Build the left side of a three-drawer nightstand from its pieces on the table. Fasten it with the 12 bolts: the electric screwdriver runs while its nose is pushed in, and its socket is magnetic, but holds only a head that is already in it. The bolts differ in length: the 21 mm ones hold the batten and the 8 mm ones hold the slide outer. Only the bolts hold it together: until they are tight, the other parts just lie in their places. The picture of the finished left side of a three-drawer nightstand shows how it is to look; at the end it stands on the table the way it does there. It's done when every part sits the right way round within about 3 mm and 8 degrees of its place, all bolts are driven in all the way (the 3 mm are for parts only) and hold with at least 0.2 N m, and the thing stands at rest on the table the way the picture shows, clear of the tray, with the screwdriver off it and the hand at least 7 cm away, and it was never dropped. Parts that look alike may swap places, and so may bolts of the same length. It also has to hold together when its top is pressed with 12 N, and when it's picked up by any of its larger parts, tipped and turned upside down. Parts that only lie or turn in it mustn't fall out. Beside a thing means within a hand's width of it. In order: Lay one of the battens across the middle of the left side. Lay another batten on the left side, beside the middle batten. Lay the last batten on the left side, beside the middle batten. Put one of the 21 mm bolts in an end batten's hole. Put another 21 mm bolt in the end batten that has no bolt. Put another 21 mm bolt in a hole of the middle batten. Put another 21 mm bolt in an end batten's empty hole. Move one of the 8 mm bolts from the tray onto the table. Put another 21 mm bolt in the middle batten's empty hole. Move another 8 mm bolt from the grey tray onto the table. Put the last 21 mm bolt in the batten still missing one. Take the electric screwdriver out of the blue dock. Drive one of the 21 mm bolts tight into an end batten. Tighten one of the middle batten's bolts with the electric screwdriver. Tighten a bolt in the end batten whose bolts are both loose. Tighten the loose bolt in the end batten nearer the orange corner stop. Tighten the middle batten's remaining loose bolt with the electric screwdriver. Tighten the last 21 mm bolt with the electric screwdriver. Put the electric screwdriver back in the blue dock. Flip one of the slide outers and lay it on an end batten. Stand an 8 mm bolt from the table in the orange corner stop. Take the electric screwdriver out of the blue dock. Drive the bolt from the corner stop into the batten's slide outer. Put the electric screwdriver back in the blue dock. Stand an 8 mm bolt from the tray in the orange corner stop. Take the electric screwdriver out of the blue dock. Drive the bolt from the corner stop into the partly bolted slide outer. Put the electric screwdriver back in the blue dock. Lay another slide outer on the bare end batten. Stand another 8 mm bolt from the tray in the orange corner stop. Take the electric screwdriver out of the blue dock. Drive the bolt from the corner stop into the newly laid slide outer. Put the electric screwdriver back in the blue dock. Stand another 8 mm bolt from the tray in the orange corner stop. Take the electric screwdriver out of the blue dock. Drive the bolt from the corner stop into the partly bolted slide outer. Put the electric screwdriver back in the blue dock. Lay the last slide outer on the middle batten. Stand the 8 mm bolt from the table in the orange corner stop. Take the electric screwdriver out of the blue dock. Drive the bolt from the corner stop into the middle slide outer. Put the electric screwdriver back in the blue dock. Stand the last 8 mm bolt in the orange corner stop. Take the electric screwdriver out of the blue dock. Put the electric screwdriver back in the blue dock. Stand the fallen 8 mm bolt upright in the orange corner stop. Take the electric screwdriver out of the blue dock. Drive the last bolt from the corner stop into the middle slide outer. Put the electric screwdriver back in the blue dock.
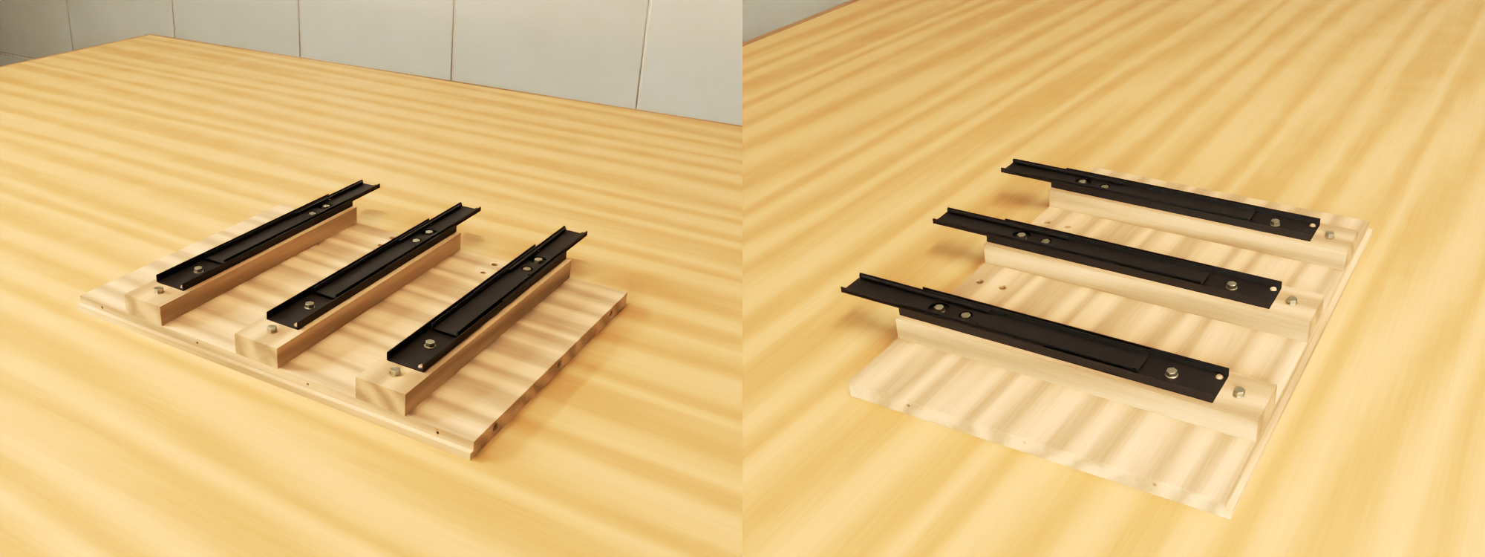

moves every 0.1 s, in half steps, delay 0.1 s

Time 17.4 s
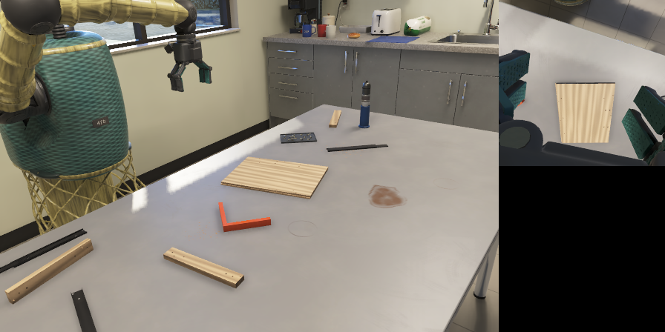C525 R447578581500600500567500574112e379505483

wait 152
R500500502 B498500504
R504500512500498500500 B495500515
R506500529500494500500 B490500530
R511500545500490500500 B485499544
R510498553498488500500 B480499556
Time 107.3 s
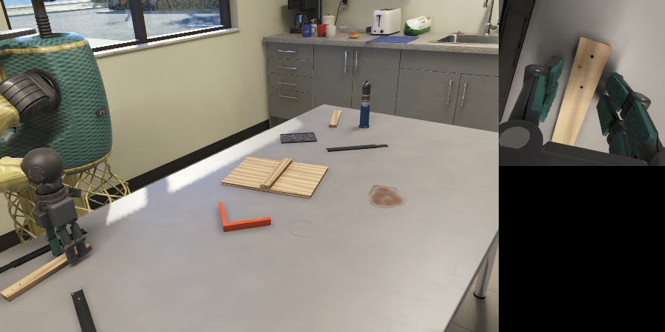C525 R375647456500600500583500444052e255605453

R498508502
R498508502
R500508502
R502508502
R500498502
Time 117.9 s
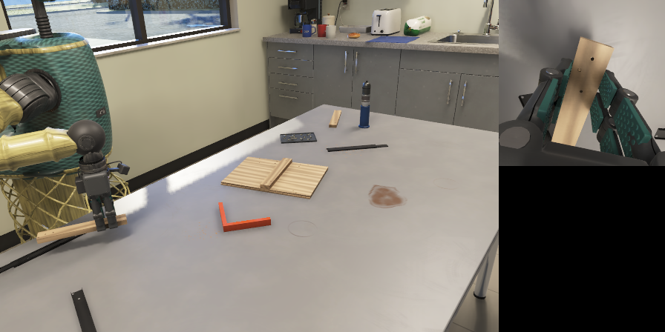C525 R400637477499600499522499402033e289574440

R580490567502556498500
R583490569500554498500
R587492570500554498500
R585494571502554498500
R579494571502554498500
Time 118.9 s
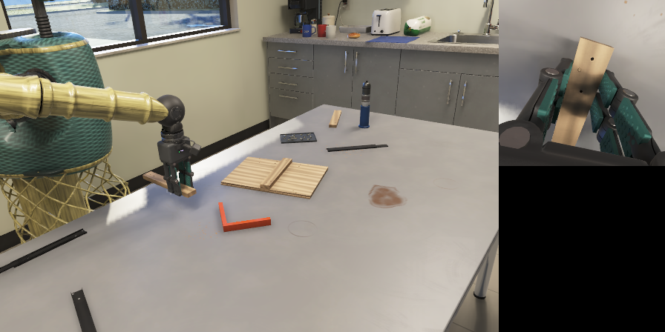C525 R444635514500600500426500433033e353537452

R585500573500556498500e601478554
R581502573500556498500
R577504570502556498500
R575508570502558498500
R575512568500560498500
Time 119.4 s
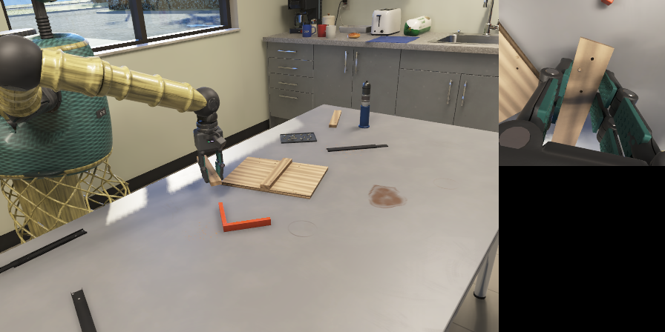C525 R464636532499600500403499475033e375532465

R570514563500558498500
R562516552500554498500
R550512541502546498500
R539508533502538498500e537506531
R528508524500530498500
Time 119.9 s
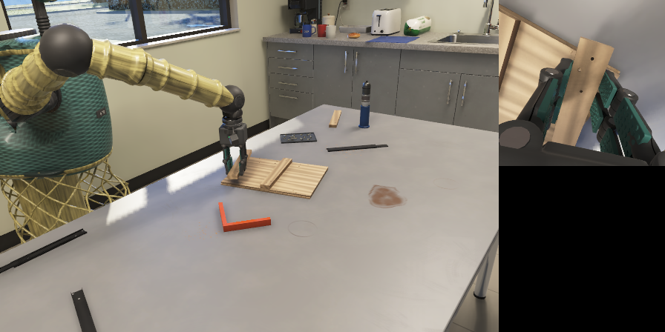C525 R482640548500600500405500530033e396530484

R518508514500520498500
R509504507500510500500
R502500500500504500500
hold
hold
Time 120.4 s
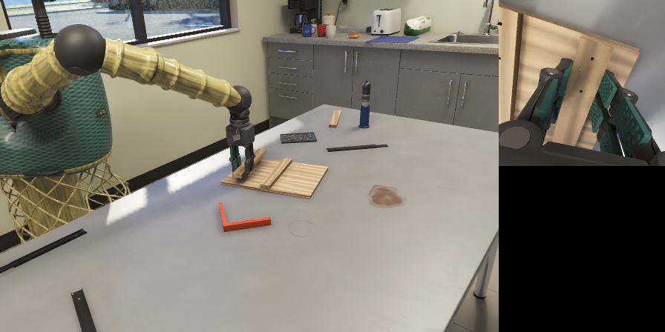C525 R486641551500600500410500543033e399530486

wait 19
R502502500
R502504500502500500500
R502508500
R502510500
R500510502500500502500
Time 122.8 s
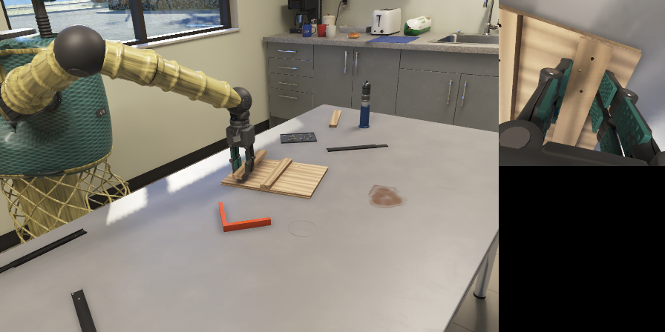C525 R486642551500600500410500543033e399532486

R500510502
R500510500
R500508498
R500504500
R502504502
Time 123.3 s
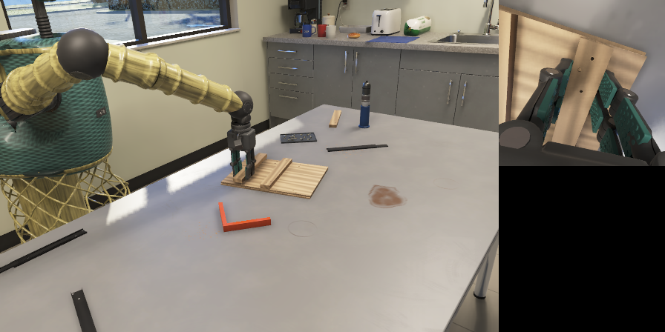C525 R486645550499600501410499543033e400533486

R502506502
R500506500
R498506500
R500498500
hold
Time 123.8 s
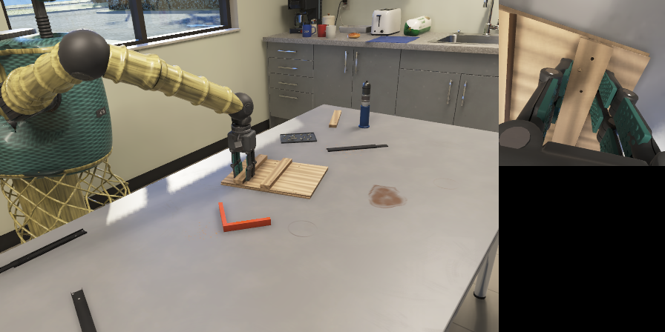C525 R486646550499600500410499543033e401533487

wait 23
R498500500
hold
R498500500
hold
R498500500
hold
R498500500
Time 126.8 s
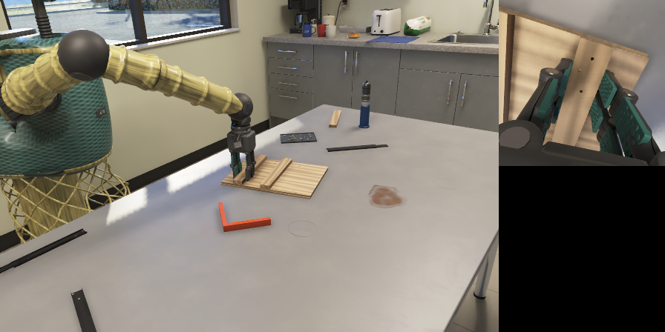C525 R486647550499600501410499543033e401533486

hold
R500502500
hold
hold
R500502500
hold
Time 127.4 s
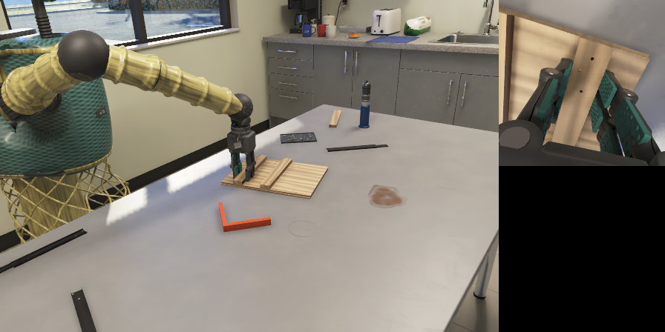C525 R486647550499600501410499543033e401534486

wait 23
R500502498500500500517
hold
hold
R500498500
R498498502
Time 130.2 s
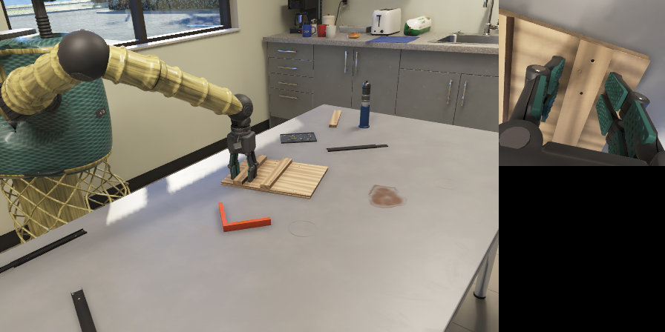C525 R486647550499600500410499543050e401534486

hold
hold
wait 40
R500498500
R500494500
R500488502
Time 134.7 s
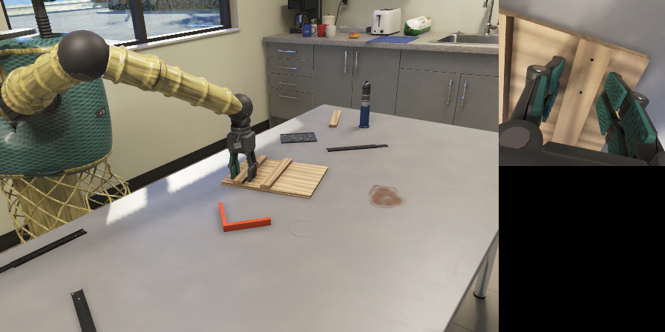C525 R486647550499600500410499543050e400533486

R500482502
R498472500
R498458500
R500442502
R500430502
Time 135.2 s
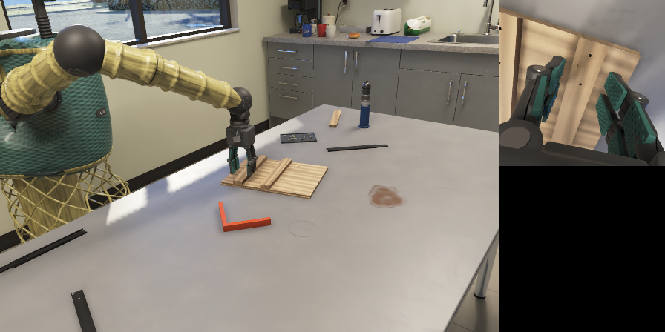C525 R486640550500600500410499543050e398530486

R502420502
R500414502
R502408502
R504408501e480470501
R504410499
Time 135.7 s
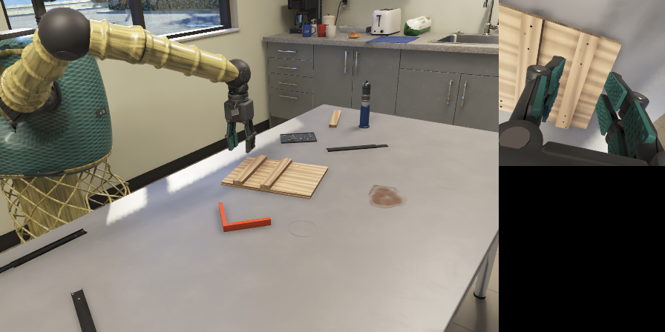C525 R486615550500600500410500543050e392518486

R500408498
R496410499
R496420501
R498436500
R498458502
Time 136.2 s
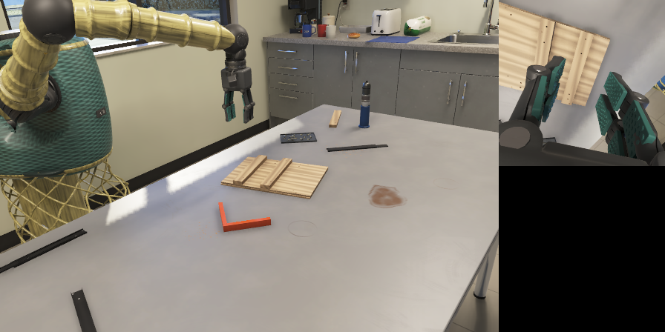C525 R486592550500600500410500543050e386510487

R498474502
hold
hold
hold
hold
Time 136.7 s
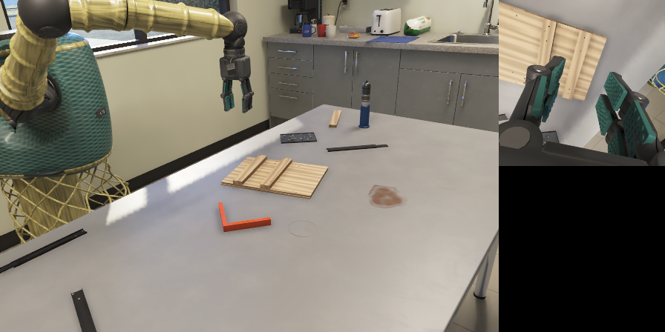C525 R486587550499600500410499543050e385508487

hold
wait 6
B500500502
R503498508 B500500508
R509498523500496500500 B500500517
R516500540500494500500 B500500526
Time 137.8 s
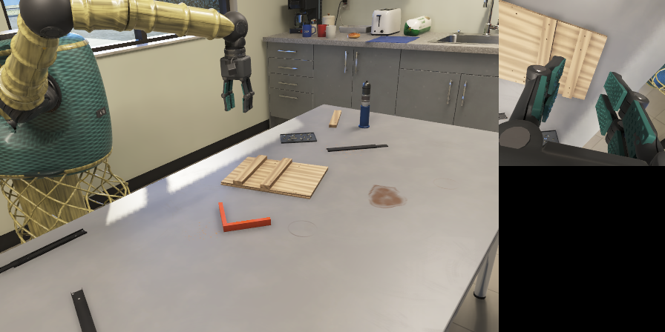C525 R487587554499600501409499541050e390508491

R517500550500494500500e530504528 B500500535
R518500552500492500500 B500500543
R514500553500492500500 B500500551
R509500551498492500500 B500500558
R507498549498492498500 B500500565
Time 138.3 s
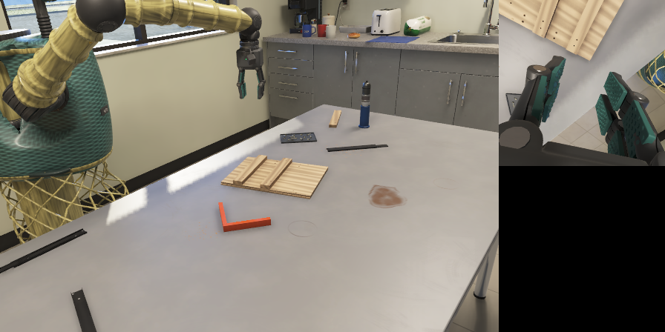C525 R499587598499600501402499519050e419509518

R504498544500494498500 B500500570
R501500538500496500500 B499500574
R498500531500496500500 B499500577
R496498525502496500500 B500500580
R497498519 B500500581
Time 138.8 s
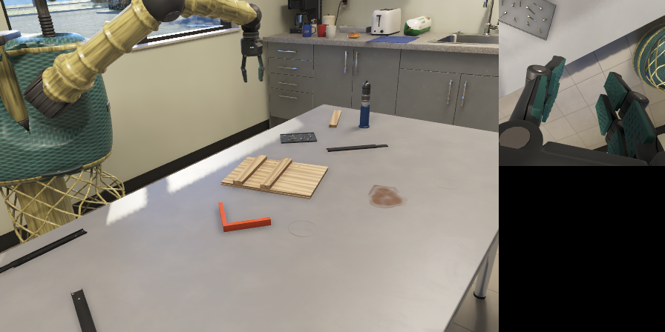C525 R498587663499600500401499486050e446508562

R497500510500498500500 B500500580
B500500578
R499500496 B500500575
R503500490500502500500 B500500573
R508498485500504500500 B500500568
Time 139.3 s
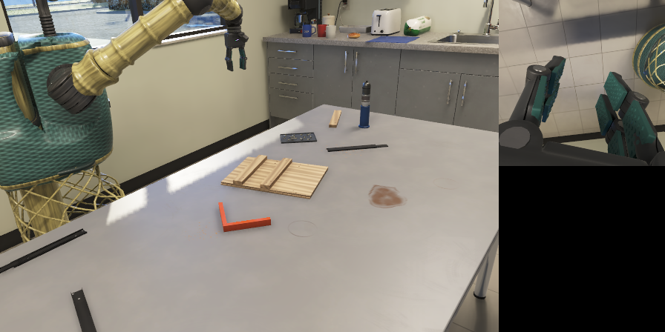C525 R478587719499600499410499456050e459508607

R511498480502504500500 B499500562
R514498474502504500500 B499500555
R519498467500506500500 B500500548
R525500466500506500500 B500500540
R527502464500506500500e515506462 B500500532
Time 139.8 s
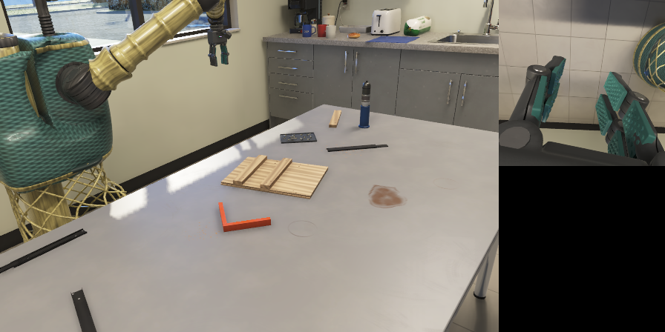C525 R460587747499600500418499442050e461508628

R528498460500508500500 B500500523
R532498457500508500500 B500500513
R534500457500508500500 B501500505
R532500459500508500500 B505500501
R524500470 B512500499
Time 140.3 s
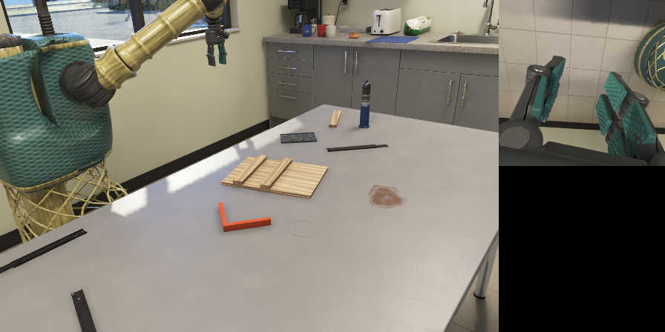C525 R460587747499600500418499442050e466509628

R516500484500502500500 B520500498
R507502493498502500500 B528500498
R503502495498502500500 B535500497
R504502497 B541500497
B547500498
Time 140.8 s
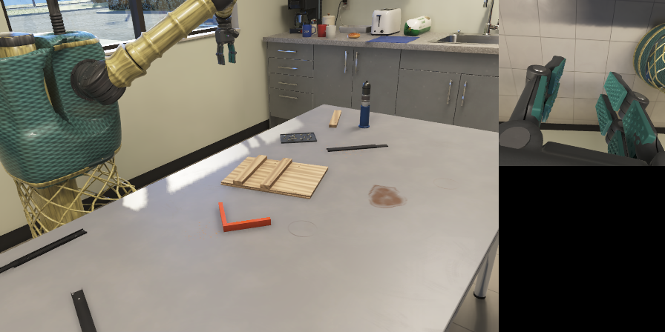C525 R473587753499600500417499445050e478509636

R498500502 B553500498
B558500499
R499502504 B561500499
B564500499
B566500499
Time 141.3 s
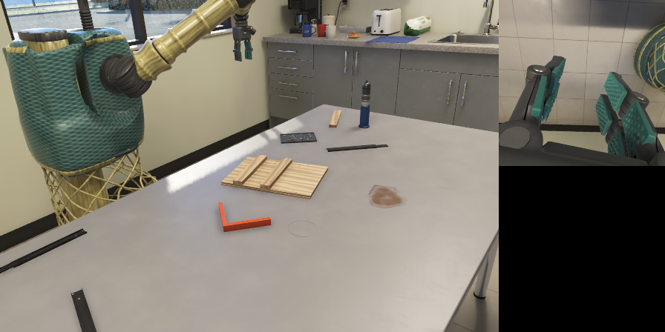C525 R495587775499600500417499445050e500509659

R498500502 B567500500
B567500500
B566500499
B564500499
B561500499
